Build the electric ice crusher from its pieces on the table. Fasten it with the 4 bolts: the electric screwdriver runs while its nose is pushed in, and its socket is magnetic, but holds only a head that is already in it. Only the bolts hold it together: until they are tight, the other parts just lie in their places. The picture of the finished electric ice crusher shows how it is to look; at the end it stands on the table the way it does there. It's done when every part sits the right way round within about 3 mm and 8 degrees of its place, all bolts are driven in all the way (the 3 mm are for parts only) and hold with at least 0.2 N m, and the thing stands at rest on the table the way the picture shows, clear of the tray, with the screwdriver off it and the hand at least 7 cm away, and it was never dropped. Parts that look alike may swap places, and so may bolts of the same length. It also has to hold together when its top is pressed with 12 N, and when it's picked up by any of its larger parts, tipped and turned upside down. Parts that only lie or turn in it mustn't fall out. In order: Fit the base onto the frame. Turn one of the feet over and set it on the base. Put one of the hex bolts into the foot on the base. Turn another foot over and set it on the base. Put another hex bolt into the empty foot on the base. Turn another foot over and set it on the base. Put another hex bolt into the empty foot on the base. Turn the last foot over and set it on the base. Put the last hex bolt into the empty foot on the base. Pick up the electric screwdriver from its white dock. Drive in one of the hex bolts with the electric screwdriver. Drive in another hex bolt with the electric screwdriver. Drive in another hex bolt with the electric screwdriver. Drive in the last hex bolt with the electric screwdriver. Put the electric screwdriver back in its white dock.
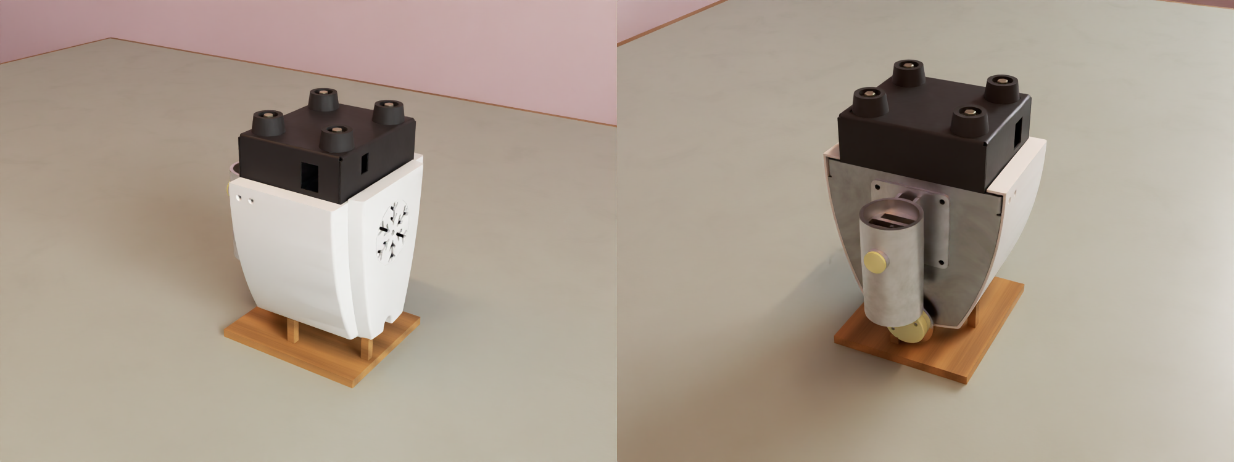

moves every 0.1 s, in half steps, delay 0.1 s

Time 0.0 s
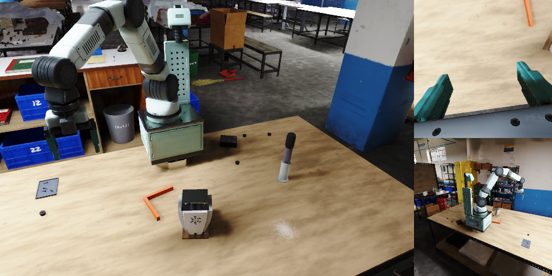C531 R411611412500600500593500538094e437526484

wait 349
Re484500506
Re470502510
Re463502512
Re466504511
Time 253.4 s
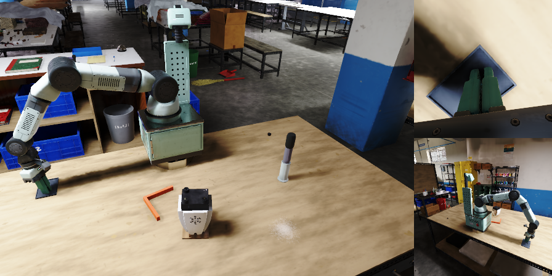C531 R337698468517598497479500402007e377578486

hold
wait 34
R500496500
R502486501
R507470498
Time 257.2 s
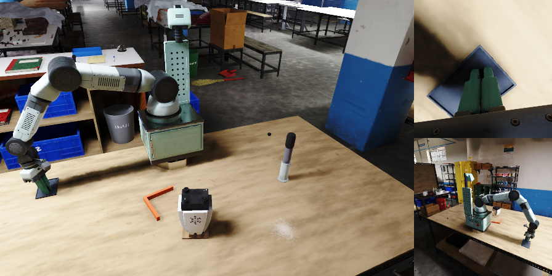C531 R337697468517598497479500402006e377577486

R521452492
R541436481499500496500
R567436472501498490500
R586444465501496482500
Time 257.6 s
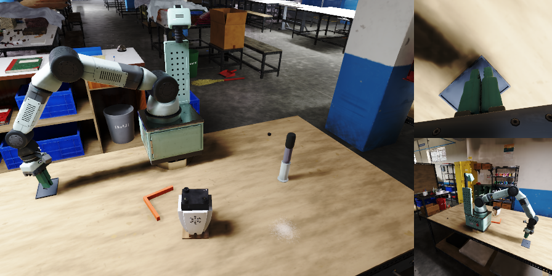C531 R343686465519598496479500402006e381569486

R597450460501494475500
R598458458502494471500
R599464456503494470500
R600466457501494469500
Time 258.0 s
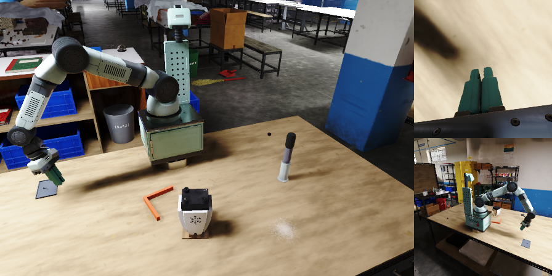C531 R363677457536593498483505402006e388560483

R601466455500494471500
R600468452500494471500
R594466451500494471500
R593466448499494468500
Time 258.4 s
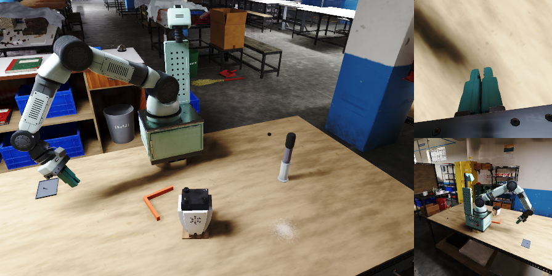C531 R383670447554584501489508401006e392558479

R593464446499494468500
R590466450498496470500
R593466448498496470500
R592466450498496470500
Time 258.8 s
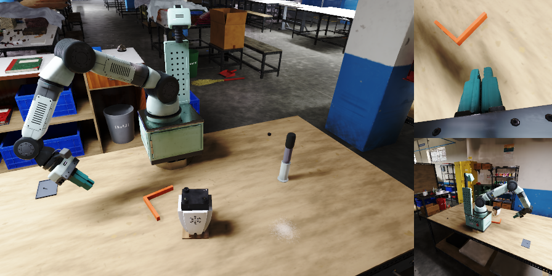C531 R403662436571570502494509401006e395558475

R595462453499494468500
R598460458499496468500e506510485
R600462467498496470500
R601464478498496470500
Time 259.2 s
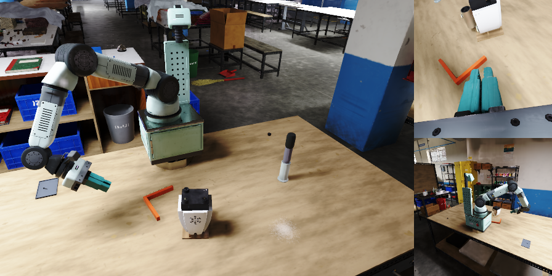C531 R423654427584553504500509400006e398560471

R602464486496498470500
R601462497496498470500
R600464513498498470500
R601466526498498470500
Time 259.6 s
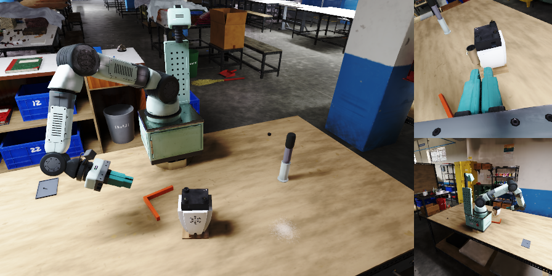C531 R444647425594535506504506400006e400561468

R598470535496498470500
R598478544496498470500
R590492548496498470500e485530494
R583506545498500470500
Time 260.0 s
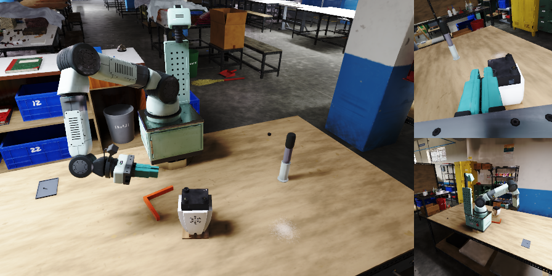C531 R465641432599514507506503400006e401561468

R563520535499500475500
R545530526499500483500
R529530515497500489500
R517524505
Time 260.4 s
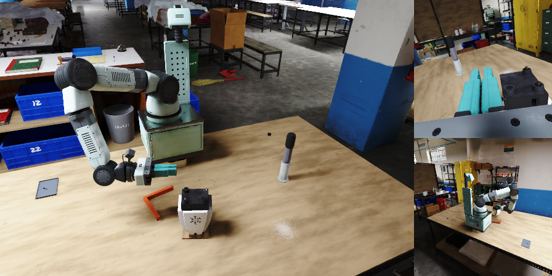C531 R477646439600498507507501400006e397572464

R508514500
R504506501
hold
R500502500
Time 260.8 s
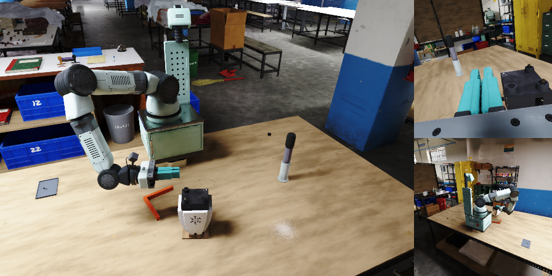C531 R479648439600497507507500400006e397577462

hold
R500500500
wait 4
R501500498
R504500495
R507500490
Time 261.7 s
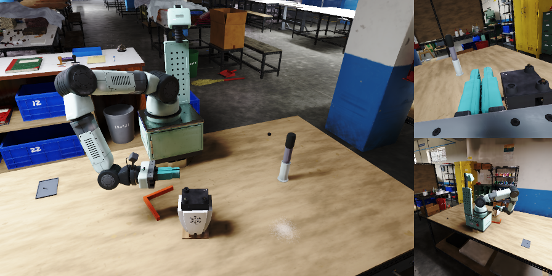C531 R479648439600497507507500400006e397577462

R511500484
R515502479
R516502475
R516502475
